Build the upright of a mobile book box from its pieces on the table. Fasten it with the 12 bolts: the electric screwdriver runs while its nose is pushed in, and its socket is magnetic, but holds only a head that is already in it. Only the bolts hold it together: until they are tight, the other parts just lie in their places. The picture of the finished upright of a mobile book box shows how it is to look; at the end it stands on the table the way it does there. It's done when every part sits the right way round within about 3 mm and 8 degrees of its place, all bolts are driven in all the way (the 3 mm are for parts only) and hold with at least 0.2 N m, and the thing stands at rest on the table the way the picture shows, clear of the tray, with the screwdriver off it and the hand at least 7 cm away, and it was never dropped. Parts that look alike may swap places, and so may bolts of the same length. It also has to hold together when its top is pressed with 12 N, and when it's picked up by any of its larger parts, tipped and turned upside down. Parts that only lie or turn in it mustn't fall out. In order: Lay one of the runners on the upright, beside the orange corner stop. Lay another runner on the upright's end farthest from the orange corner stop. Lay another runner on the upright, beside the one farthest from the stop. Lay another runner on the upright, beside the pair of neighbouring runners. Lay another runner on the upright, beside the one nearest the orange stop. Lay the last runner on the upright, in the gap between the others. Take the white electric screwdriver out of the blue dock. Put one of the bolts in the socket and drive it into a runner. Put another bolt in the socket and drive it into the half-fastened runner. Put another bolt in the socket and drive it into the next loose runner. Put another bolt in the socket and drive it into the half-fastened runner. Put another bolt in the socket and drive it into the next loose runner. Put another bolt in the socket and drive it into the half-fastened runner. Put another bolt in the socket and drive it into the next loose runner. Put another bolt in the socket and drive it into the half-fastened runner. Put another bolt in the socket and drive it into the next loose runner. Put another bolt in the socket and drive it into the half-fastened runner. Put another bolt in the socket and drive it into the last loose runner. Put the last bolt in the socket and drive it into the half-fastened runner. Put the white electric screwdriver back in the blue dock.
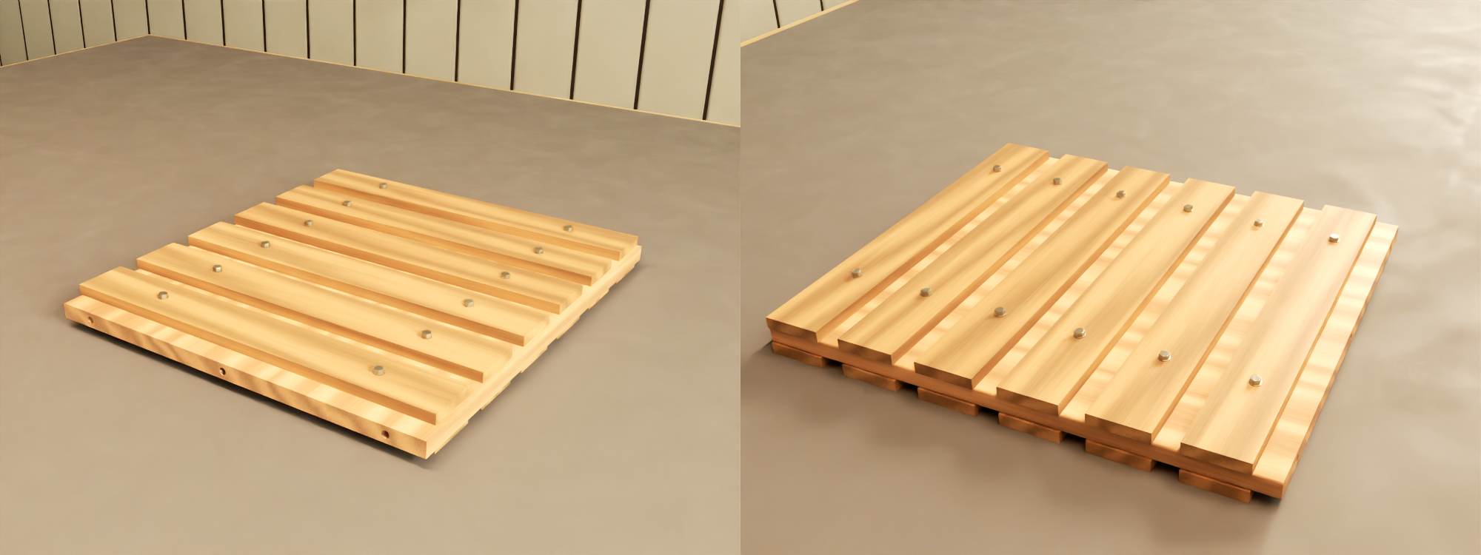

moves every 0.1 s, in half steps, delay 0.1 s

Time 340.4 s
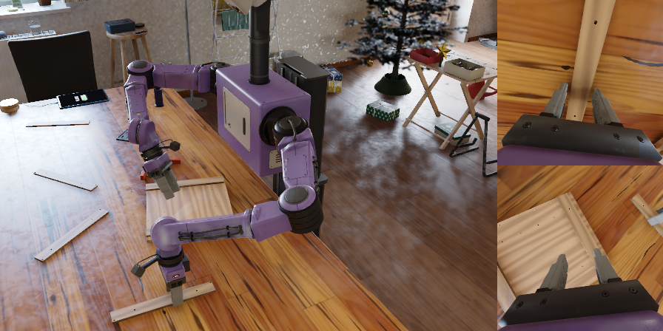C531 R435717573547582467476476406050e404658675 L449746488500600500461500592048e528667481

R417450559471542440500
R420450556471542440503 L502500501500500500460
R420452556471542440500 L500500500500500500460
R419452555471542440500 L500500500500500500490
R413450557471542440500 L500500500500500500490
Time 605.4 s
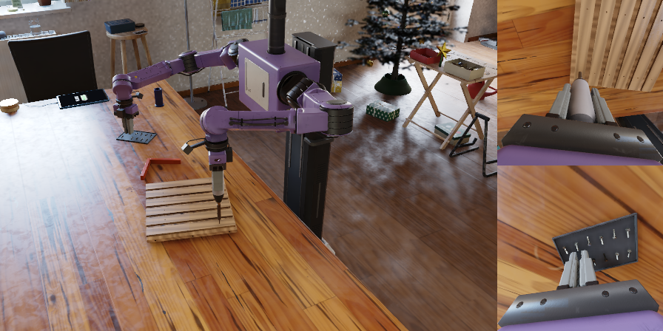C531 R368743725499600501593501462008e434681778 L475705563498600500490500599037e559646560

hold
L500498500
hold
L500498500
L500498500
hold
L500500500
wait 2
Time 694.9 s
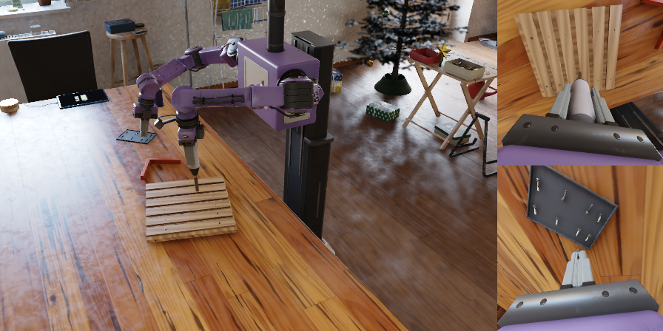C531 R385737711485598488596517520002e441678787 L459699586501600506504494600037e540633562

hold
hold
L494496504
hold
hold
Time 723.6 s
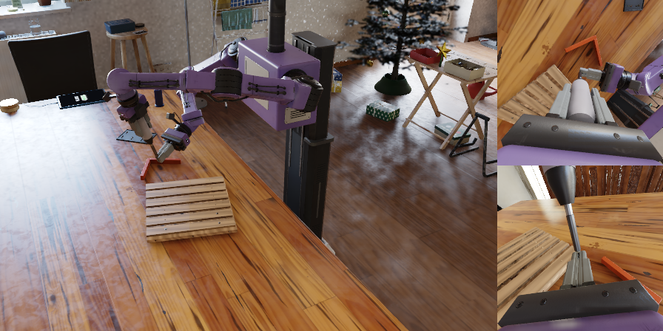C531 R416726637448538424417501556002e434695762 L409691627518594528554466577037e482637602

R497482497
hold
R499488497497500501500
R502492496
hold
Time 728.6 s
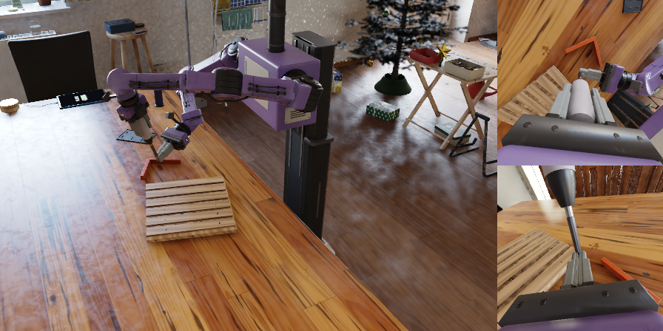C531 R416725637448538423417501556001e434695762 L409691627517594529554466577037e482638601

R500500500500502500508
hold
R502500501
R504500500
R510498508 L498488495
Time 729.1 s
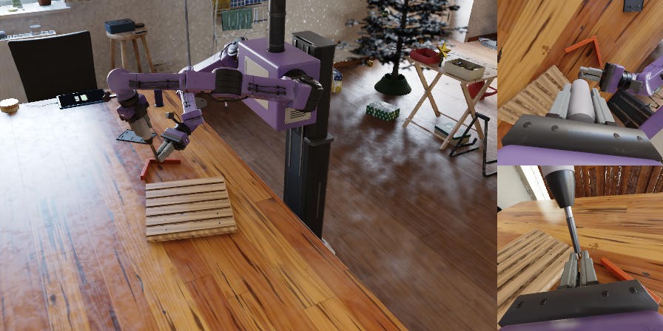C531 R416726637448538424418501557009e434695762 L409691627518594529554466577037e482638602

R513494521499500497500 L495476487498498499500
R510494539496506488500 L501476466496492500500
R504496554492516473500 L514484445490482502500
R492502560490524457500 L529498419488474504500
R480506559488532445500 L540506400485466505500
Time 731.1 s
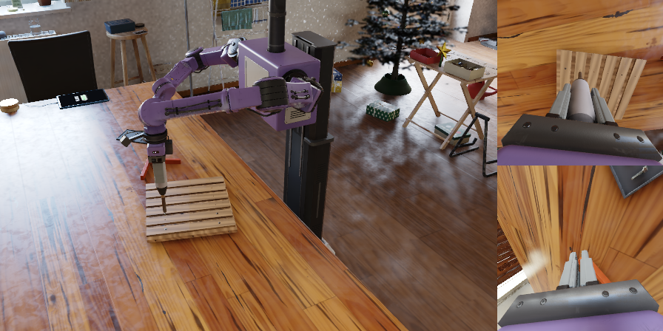C531 R395731684469584455564553556009e442681787 L431701568499600500490500599037e514633570

R470508561501560457500e498486504
R470508561502562460500
R470508561504564460500
R470508561505564461500
R470508561507564462500
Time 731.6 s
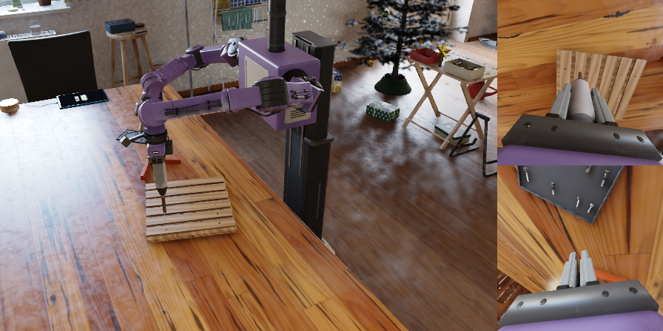C531 R388733699480593470596524512009e441678788 L431701568499600500490500599037e514633570

R473508560508562464500
R474508556508558466500
R481518546507550473500
R485532535505538478500
R492540520504524486500
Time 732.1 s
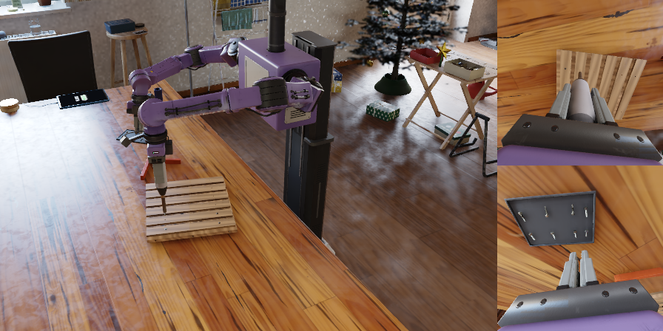C531 R383738709492598480597502475009e440678786 L431701568499600500490500599037e514633570

R495538511
R498526506
R501514503 L502498501
hold
hold
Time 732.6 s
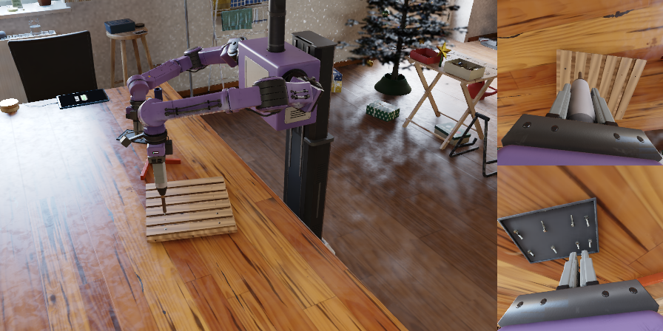C531 R382742710493598481596501472009e440680785 L431701568499600500490500599037e514633569

hold
hold
hold
hold
hold
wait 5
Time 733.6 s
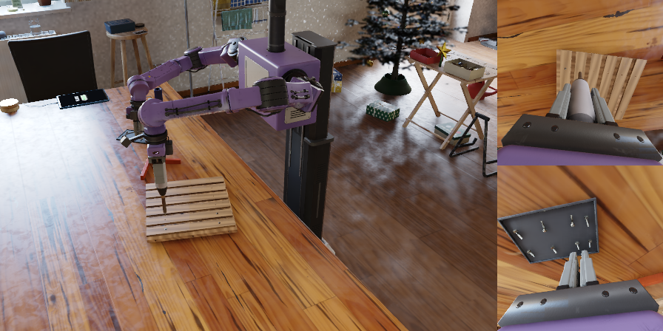C531 R382742710493598481596501472009e440680786 L431701568499600500490500599037e514633569

hold
hold
hold
hold
hold
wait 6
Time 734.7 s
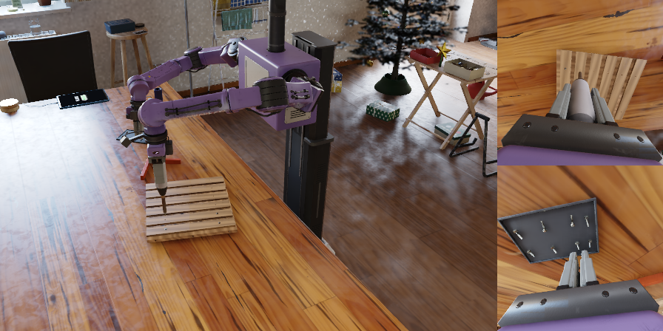C531 R382742710493598481596501472009e440680786 L431701568499600500490500599037e514633569

hold
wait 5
L500498500
L500504500
L497508501
L497512501
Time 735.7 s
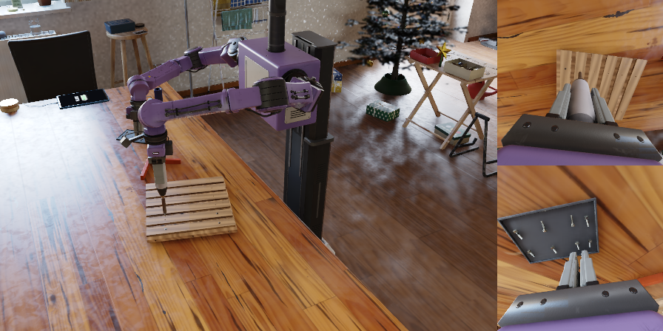C531 R383742710493598481596501472009e440680786 L431702568499600500490500599037e514633569

L500512500
L500512500
L502510501
hold
L502502501
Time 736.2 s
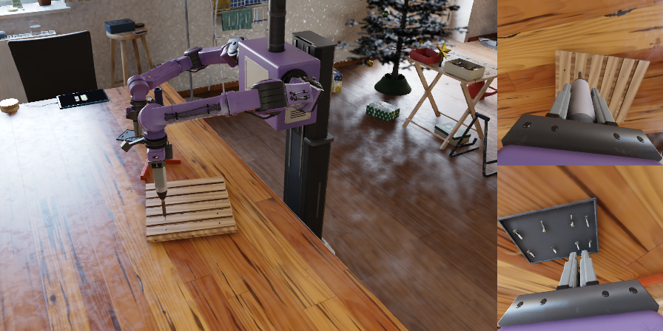C531 R382742710493598481596501472009e440680786 L431705568499600500490500599037e513635569

hold
hold
L500498500
L500500500
hold
hold
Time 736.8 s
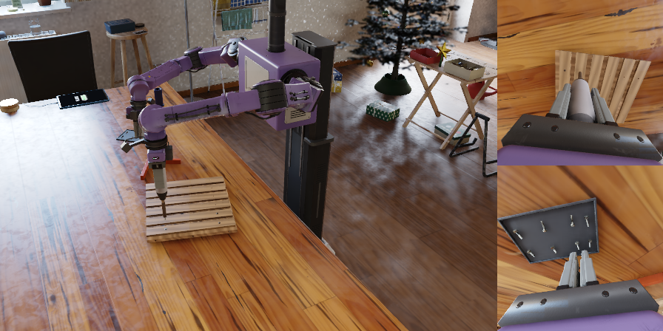C531 R382742710493598481596501472009e440680786 L431706567499600500490500599037e513635569

L501498503
L501500503
L501506503
L502510501
L503512499
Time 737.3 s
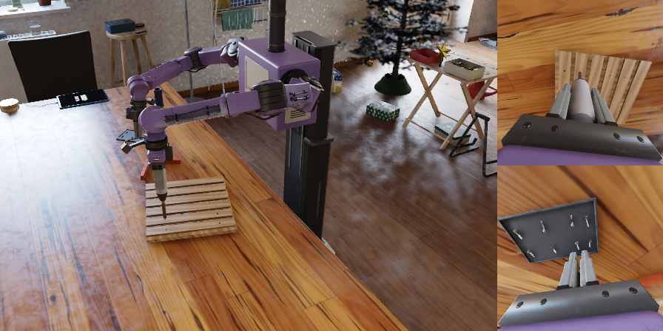C531 R382742710493598481596501472009e440680786 L431707568499600500490500599037e513635569

L503510499
L500496500
hold
L500496500
hold
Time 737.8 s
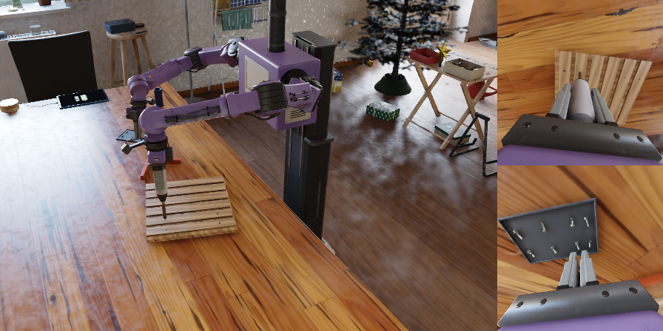C531 R382742710493598481596501472009e440680786 L431707567499600500490500599037e513636569

hold
hold
hold
hold
hold
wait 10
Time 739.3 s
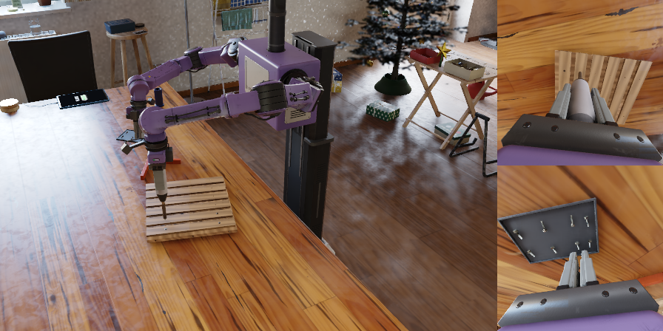C531 R383742710493598481596501472009e440680786 L431707568499600500490500599037e513636569

hold
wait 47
R501502503500498500500 L501500503
R500506504500496500500 L499504502
R501512507499494502500 L499508502
R501514507 L500510500
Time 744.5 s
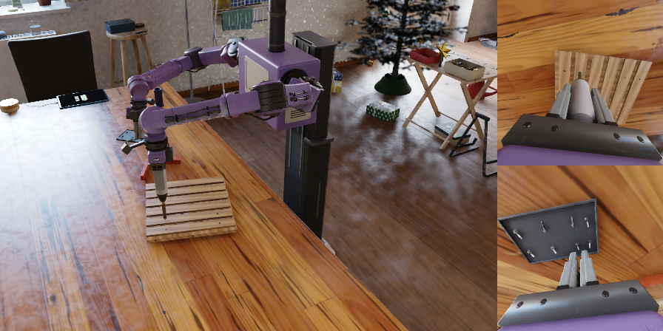C531 R383743711494598481596501474009e440680786 L431707568499600499490500599037e513636569

R500514504 L500512500
R500510500
L500510500
R501504498
R500502500500500500503
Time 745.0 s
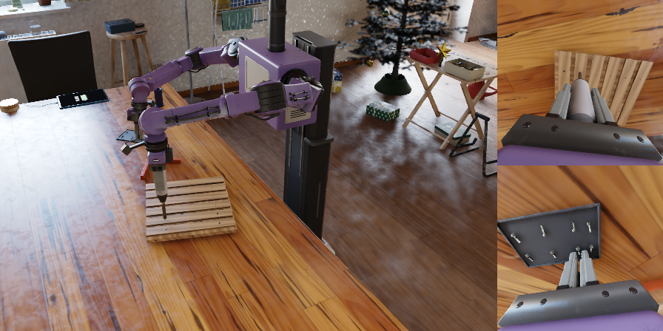C531 R383745711493598480597502475009e440680786 L431708568499600499490500599037e513636569

R500502500500500500503 L500508500
R498500499500500500495
hold
hold
hold
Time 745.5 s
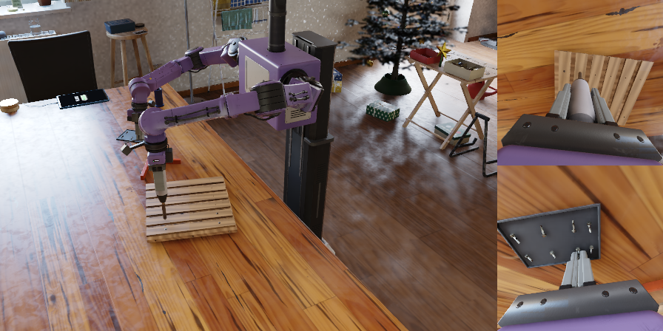C531 R383745711493598480597502475003e440680786 L431708568499600499490501599037e512636569

hold
hold
L500506500
R500500500
R501502503 L502508501
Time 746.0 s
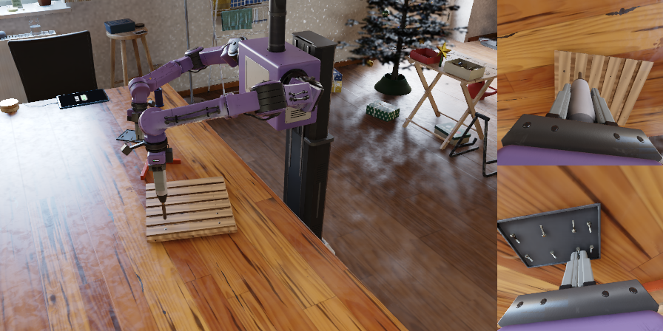C531 R383745711493598480597502475003e440680786 L431708568499600499490500599037e512636569

R502502505
R503500508
R501500507 L500508500
R501500507
R500502504508500497500 L499508502
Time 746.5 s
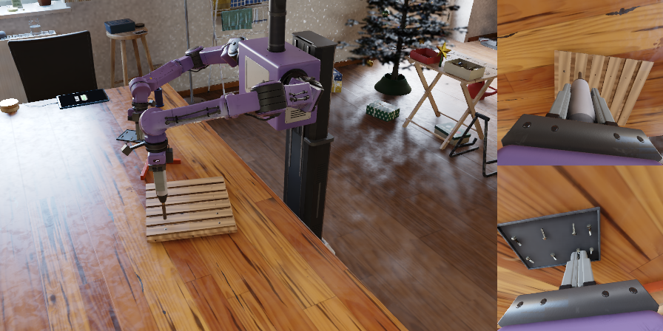C531 R383745713493598480597502475003e441680787 L431708568499600499490501599037e513636569

R499502502518500494500 L500508500
R498504499527500492500
R498506499532500492500
R499506497526500494500
R498506499517500496500 L498508499
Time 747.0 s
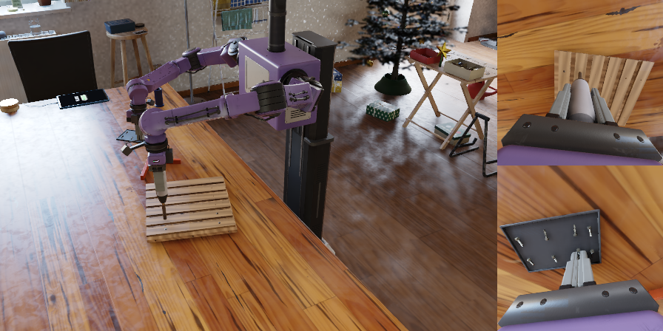C531 R383746713498600495597501475003e436680780 L431709568499600499490501599037e513636569

hold
hold
hold
R500500500500500500495
hold
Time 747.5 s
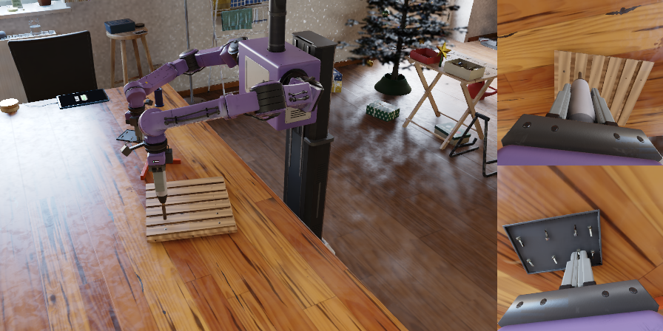C531 R383747713499600501597501475002e435680779 L431709568499600499490501599037e512636569

hold
L500508500
hold
hold
hold
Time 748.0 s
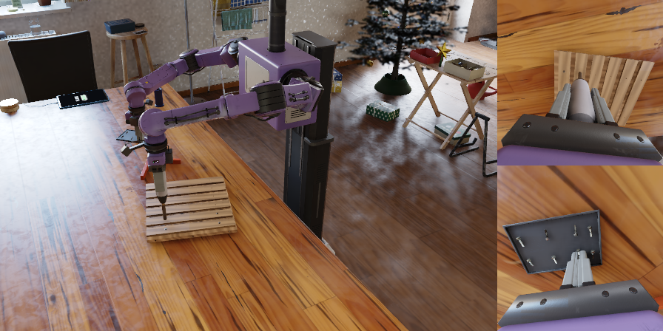C531 R383747713499600500597501475002e435680779 L431709568499600499490500599037e512636569

R501498498
R501490498 L500508500
R499486497
R499484497
R499488497
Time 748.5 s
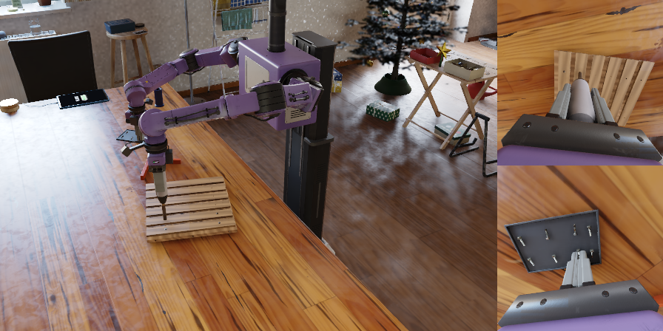C531 R383745713499600500597502475002e435680779 L431709568499600500489500599037e512636569

R500494500
hold
hold
hold
hold
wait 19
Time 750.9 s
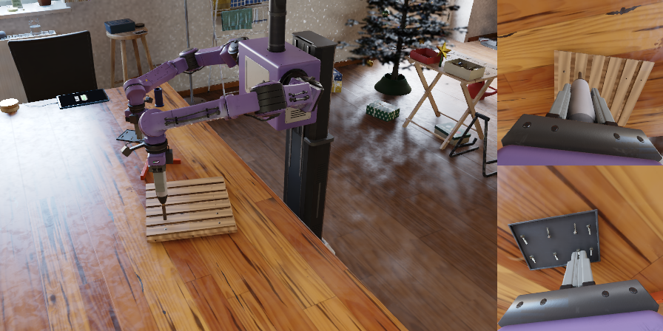C531 R383744713499600500597501475002e435679779 L431709568499600499490500599037e512636569

hold
hold
hold
hold
hold
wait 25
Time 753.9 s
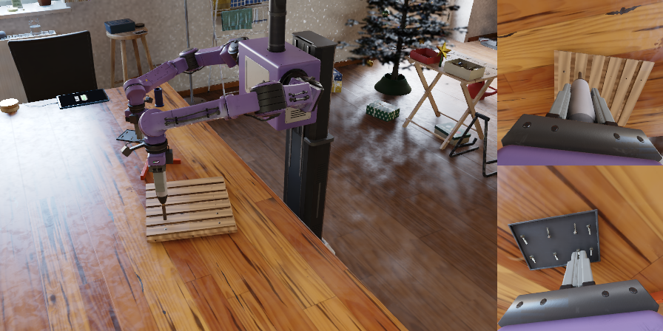C531 R383744713499600500597501475002e435679779 L431709568499600499490500599037e512636569

hold
hold
hold
hold
hold
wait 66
